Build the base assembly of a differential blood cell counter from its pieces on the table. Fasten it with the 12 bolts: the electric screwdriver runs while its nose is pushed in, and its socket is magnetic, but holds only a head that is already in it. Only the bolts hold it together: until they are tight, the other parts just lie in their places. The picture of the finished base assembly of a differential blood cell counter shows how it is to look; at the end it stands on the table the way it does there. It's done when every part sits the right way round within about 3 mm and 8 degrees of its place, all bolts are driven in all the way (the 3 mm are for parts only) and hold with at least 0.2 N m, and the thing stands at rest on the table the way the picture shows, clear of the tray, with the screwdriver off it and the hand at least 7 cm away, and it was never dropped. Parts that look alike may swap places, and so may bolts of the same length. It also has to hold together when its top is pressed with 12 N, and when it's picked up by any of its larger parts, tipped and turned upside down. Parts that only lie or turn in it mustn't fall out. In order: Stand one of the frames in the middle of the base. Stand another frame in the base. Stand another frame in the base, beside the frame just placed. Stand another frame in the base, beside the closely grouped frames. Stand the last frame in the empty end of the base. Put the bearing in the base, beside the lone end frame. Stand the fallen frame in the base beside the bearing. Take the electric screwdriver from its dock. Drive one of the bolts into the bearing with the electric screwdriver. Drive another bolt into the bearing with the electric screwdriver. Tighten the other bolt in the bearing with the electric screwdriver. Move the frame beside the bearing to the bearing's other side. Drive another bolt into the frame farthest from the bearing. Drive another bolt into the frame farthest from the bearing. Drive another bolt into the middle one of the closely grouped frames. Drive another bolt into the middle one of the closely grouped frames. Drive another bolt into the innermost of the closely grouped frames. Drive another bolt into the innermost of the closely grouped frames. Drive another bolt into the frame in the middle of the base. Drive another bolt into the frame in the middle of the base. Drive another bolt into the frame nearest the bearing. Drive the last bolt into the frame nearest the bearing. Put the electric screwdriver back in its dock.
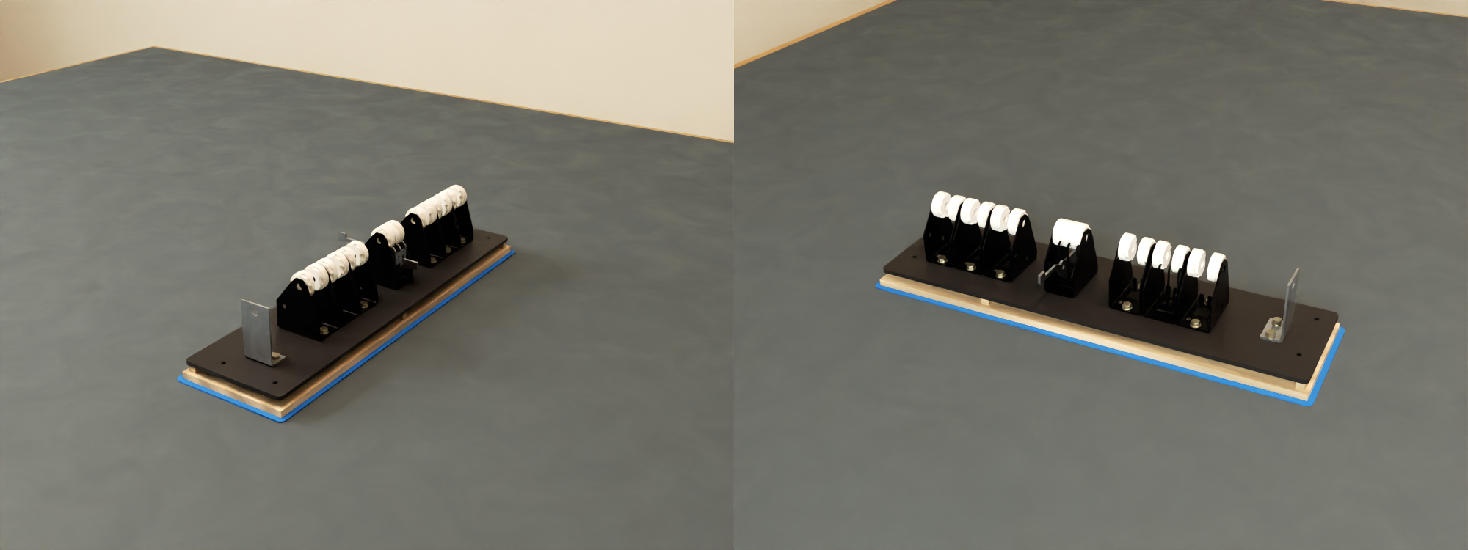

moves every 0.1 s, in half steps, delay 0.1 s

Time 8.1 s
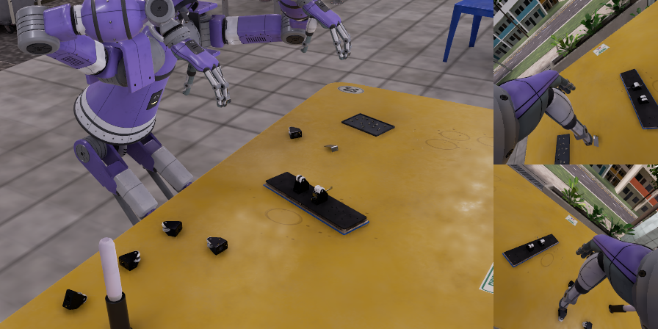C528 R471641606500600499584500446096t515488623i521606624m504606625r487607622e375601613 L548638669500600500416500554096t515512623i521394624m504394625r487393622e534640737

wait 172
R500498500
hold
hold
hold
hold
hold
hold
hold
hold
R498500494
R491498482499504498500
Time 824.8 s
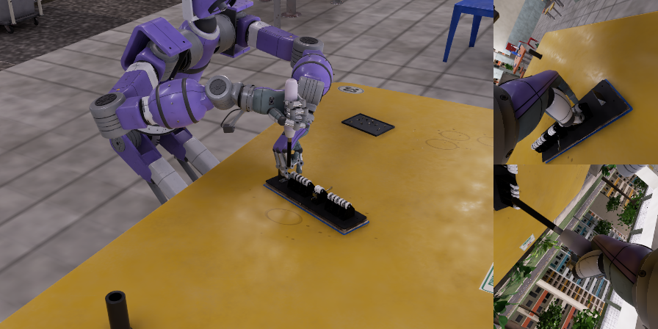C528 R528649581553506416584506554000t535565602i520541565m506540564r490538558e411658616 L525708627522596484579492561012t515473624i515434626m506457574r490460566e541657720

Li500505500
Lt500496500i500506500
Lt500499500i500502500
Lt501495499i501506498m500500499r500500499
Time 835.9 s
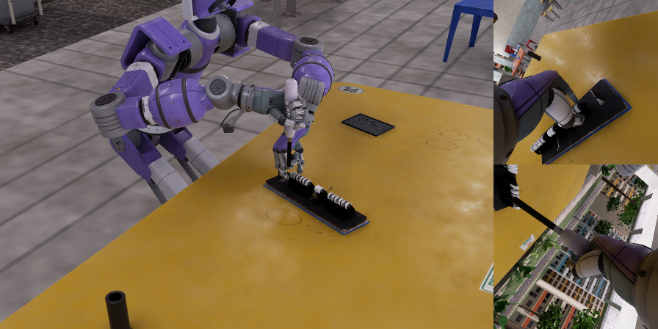C528 R528649581553506416584506554000t535565602i520541565m505540564r490538558e411658616 L525708628522596484580491559017t515475624i515430626m506457574r490460566e541657720

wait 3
Lt500497501i500504500
Ri501506493 Li500506500
Lt500496500i500506500
Lt500494500i500506500
Li500506500
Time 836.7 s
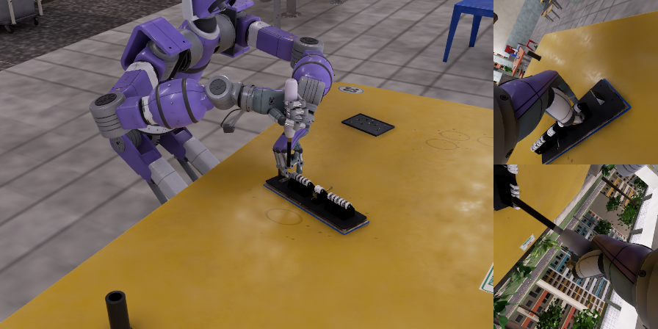C528 R528649581553506416584506554000t535565602i520540564m505540564r490537558e411658616 L525708628522596484580491559009t515471624i515436626m506457574r490460566e541657720

Ri501507494 Lt500496500i500502500
Rr500504498 Lt500499499i500503499
Lt500495498i501507498r500500499
Lt501491498i502511497m500500497r500500497
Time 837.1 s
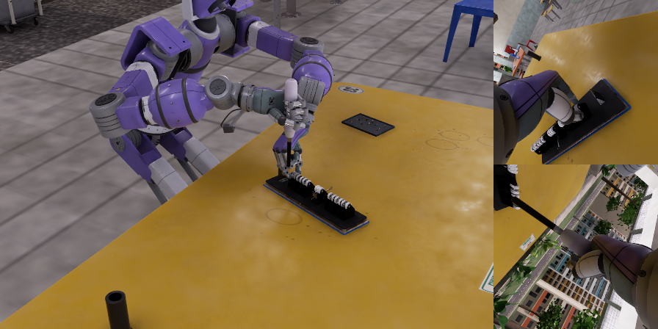C528 R528649581553506416584506554000t535565602i521540564m505540564r490538558e411658616 L525708628522596484580491559006t515469624i515439626m506457574r490460566e541657720

Lt501491498
Lm500500497r500500497
Lm500500497r500500497
Lm500500497r500500497
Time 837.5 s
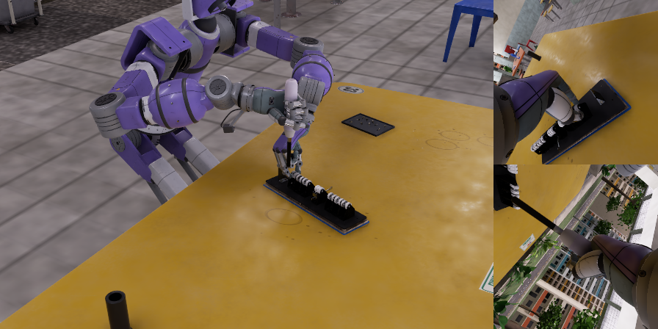C528 R528649581553506416584506554000t535565602i521540564m505540564r490538558e411658616 L525708628522596484580491559005t515469624i516440626m506456570r490460561e541657720

Rm500508495 Lm500500497r500500497
Lm500500497r500500497
Lm500500497
Lm500500497r500499498
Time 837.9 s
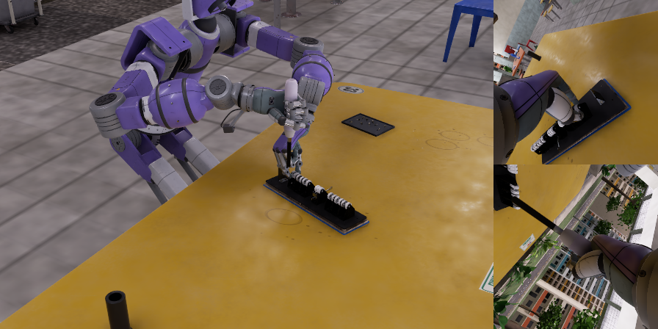C528 R528649581553506416584506554000t535565602i521540564m506540564r490538559e411658616 L525708628522596484580491559005t515469624i516440626m506456567r490460558e541657720

Lm500500497
Lr500499499
Rr500503497 Lm500499498r500499499
Lt501491497i501508497
Lr499499499
hold
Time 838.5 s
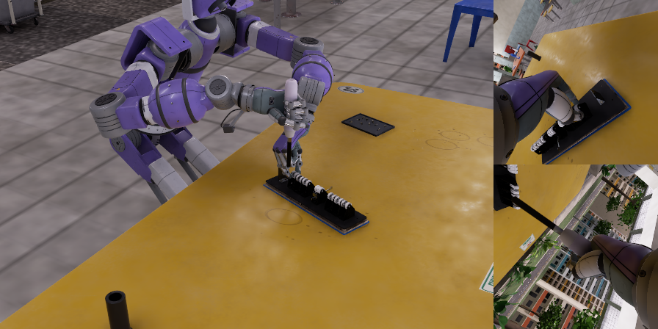C528 R528649581553506416584506554000t535565602i521540564m506540564r490538558e411658616 L525708628522596484580491559006t515468624i516440625m506455563r489457556e541657720

Ri500507495 Lr500499499
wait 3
Ri501507494
hold
hold
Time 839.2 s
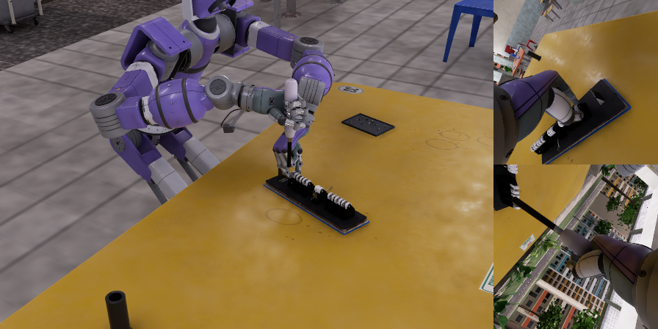C528 R528649581553506416584506554000t535565602i520541565m506540564r490538558e411658616 L525708628522596484580492559006t515468624i516440625m506455563r490457555e541657720

hold
Rr499503498
hold
hold
Lt502492498
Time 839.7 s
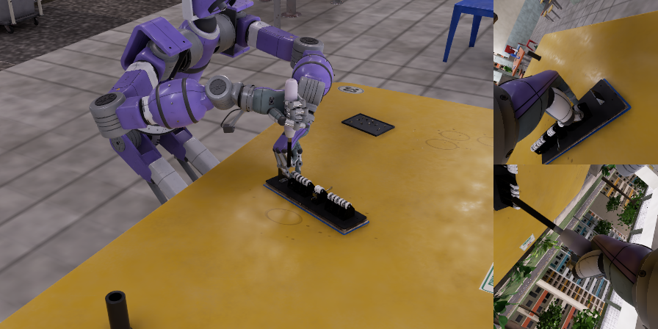C528 R528649581553506416584506554000t535565602i520541565m506540564r490538559e411658616 L525708628522596484580491559006t515468624i516440625m506455563r490457555e541657720

hold
hold
L500486500t501491498
L500468500
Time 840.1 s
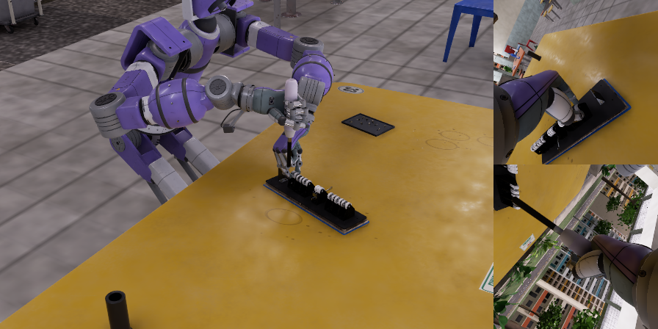C528 R528649581553506416584506554000t535565602i520541565m506540564r490538559e411658616 L525706628522596484580491559006t516468624i516440625m506455563r490457555e541657720

L500442500e504464499
L498422499
L482422488497498497500
L460434474492498492500
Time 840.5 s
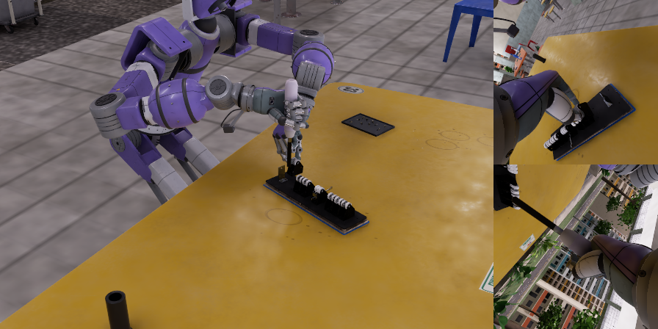C528 R528649581553506416584506554000t535565602i520541565m506540564r490538559e411658616 L523692626524596483580491560006t516468624i516440625m506455563r490457555e541649720

L455456471490498493500t500491498
L463474477492498494500
Ri501506493 L482490488495498497500
Rr500503497
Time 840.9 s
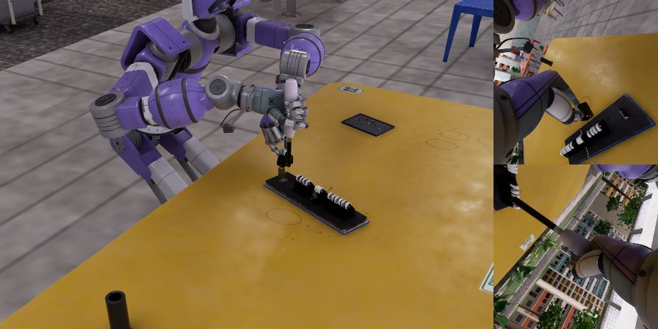C528 R528649581553506416584506554000t535565602i520541565m506540564r490538559e411658616 L517687622527594478579491561006t516468625i516440625m506455563r490457555e538645717

L500500500
hold
hold
Ri501507494
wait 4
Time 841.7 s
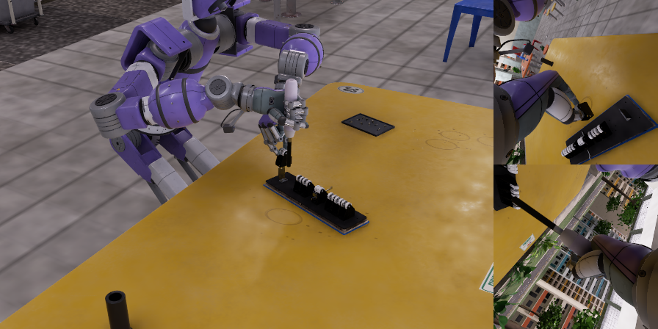C528 R528649581553506416584506554000t535565602i521540564m505540564r490537558e411658616 L517687622527594478579491561006t516468625i516440625m506455563r490457555e538645717

Rm499508495
Lt501491497
Li501508498
Rr500504498
Ri500507494
Li501509497
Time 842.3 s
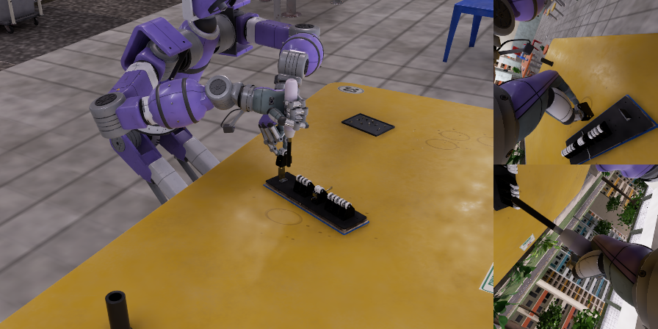C528 R528649581553506416584506554000t535565602i520540564m505540564r490538559e411658616 L517687622527594478579491561005t516468624i516439626m506455563r490457555e538645717

Lt500492498i501510497
hold
hold
Li501509498
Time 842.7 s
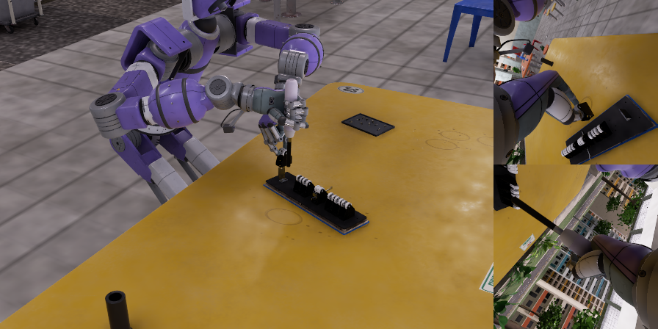C528 R528649581553506416584506554000t535565602i520540565m505540564r490538559e411658616 L517687622527594478579491561006t515468624i516440625m506455563r490457555e538645717

Rr499503497
Ri501507494m500507495
hold
hold
hold
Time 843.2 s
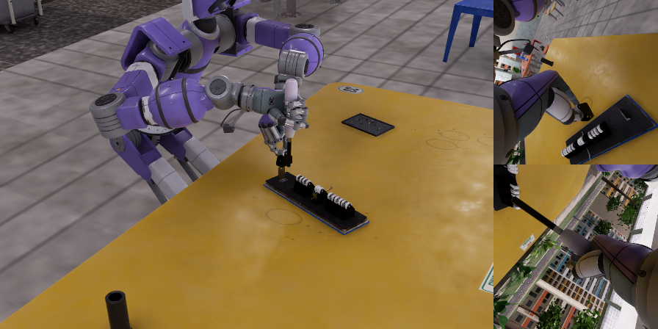C528 R528649581553506416584506554000t535565602i520540565m505540564r490538558e411658616 L517687622527594478579491561005t515468624i515440626m506455563r490457555e538645717

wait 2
Rm500508495 L502502501499500498500
L511512509501500498500e508496508
L521522517503502495500
L529530523505502495500
L532536524505502495500
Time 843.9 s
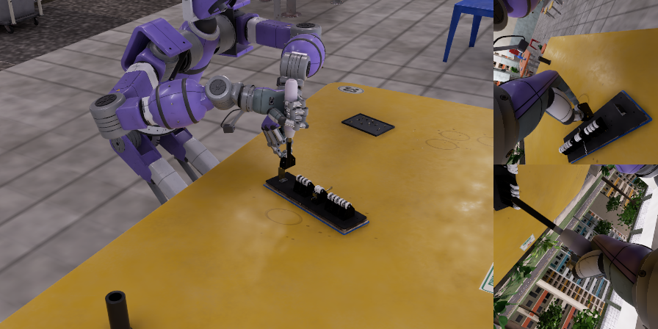C528 R528649581553506416584506554000t535565602i520540565m505540564r490538558e411658616 L520691625530593479579488560005t515468624i515440626m506455563r490457555e541646719

L524544520
Ri501507494 L516550512503500497500
Rr500503497 L505548505
L502544501
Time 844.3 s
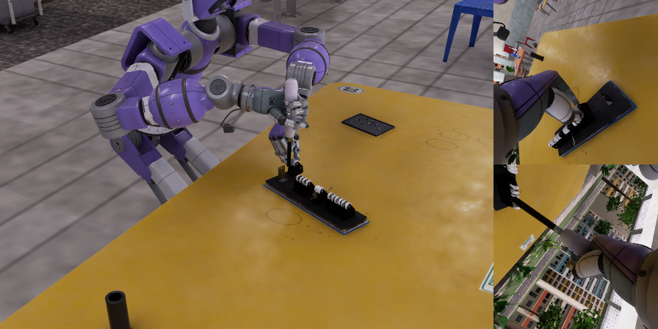C528 R528649581553506416584506554000t535565602i520540565m505540564r490538558e411658616 L524702628532593481579485560005t515468624i515440626m506455563r490457555e542651721

L500530500
L498520501
L498512501
L498512501
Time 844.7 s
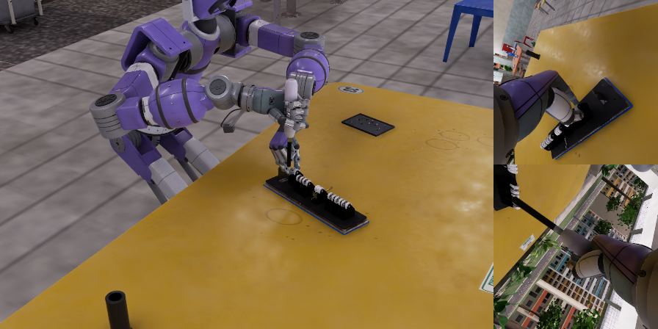C528 R528649581553506416584506554000t535565602i520540565m505540564r490538558e411658616 L524706628532593481579485560005t515468624i515440626m506455563r490457555e542654721

hold
hold
hold
hold
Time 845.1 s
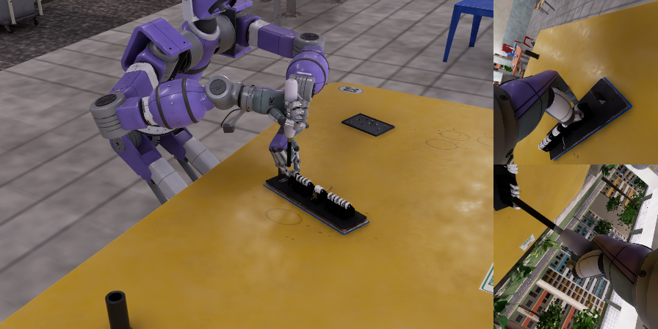C528 R528649581553506416584506554000t535565602i520540565m505540564r490538558e411658616 L524707628532593481579485560005t515468624i515440626m506455563r490457555e542654721

Rr500503498
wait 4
Rm500507495 Li502509497
hold
hold
Li501509497
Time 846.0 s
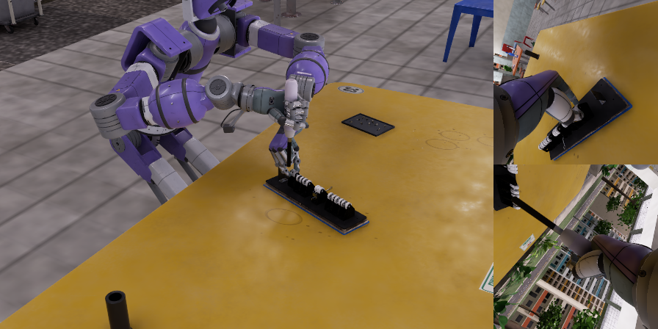C528 R528649581553506416584506554000t535565602i520540565m506540564r490538558e411658616 L524707628532593481579485560006t515468624i516440626m506455563r490457555e542654721

hold
hold
hold
Rr499503497
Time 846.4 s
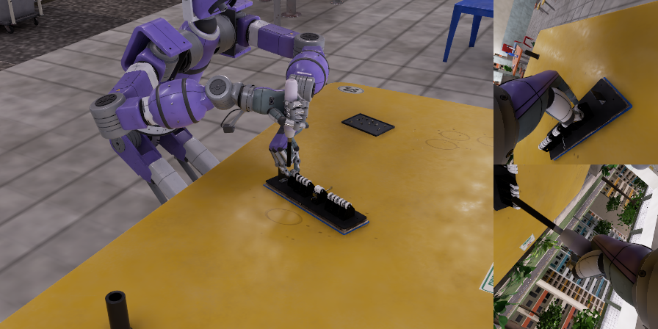C528 R528649581553506416584506554000t535565602i520540565m506540564r490537558e411658616 L524707628532593481579485560006t515468624i516440626m506455563r490457555e542654721

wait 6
L500502500
L502504499
L501504498
L499504498e498496499
L499504498
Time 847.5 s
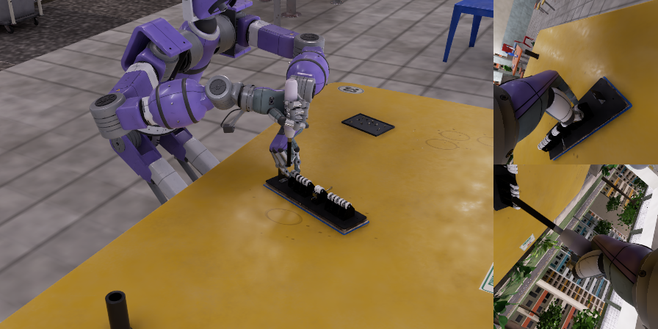C528 R528649581553506416584506554000t535565602i520540565m506540564r490537558e411658616 L524708627532593481579485560006t515468624i516440626m506455563r490457555e542654721

L501502498
Rr500504498 L499502498
hold
L500502500
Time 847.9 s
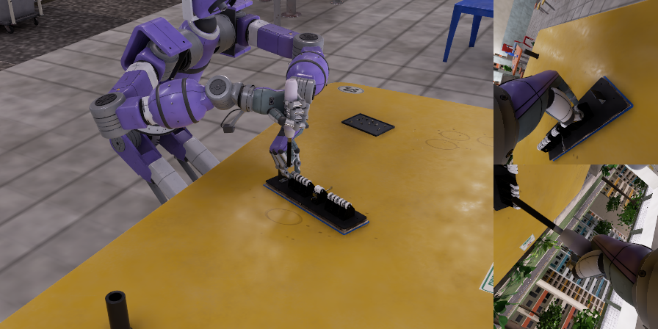C528 R528649581553506416584506554000t535565602i520540565m506540564r490538559e411658616 L524708627532593481579485560006t515468624i516440626m506455563r490457555e541654720

hold
L500504500
L500500500
hold
hold
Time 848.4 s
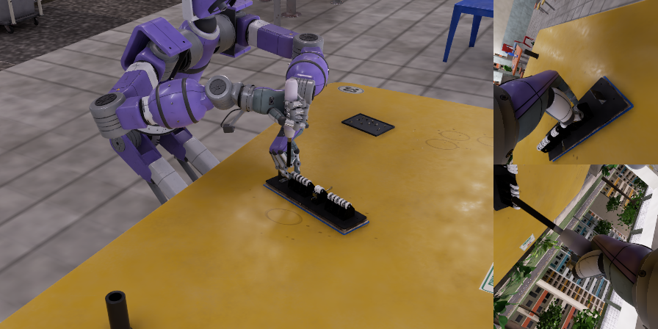C528 R528649581553506416584506554000t535565602i520540565m506540564r490538559e411658616 L524708627532593481579485560006t515468624i516440626m506455563r490457555e541654720

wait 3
Lt502492498
Rr499503497
hold
Lt501494499i501506499
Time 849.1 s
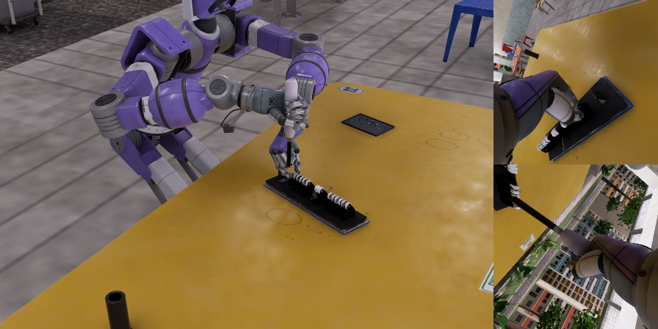C528 R528649581553506416584506554000t535565602i520540565m506540564r490538558e411658616 L524708627532593481579485560006t515468624i516440626m506455563r490457555e541654720

Lt500499500i500501500
Rr500503497 Lt500501500i500499500
Lt500501500
Lt500502500i500498500
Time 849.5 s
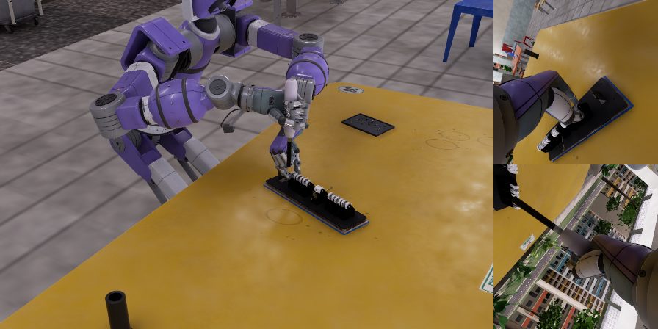C528 R528649581553506416584506554000t535565602i520540565m506540564r490537558e411658616 L524708627532593481579485560008t515470625i516438626m506455563r490457555e541654720

Lt500502500i500498500
Lt500506500i499493500m500500502r500501503
Lt500504500m500503504r500501505
Lm500501507r500501505
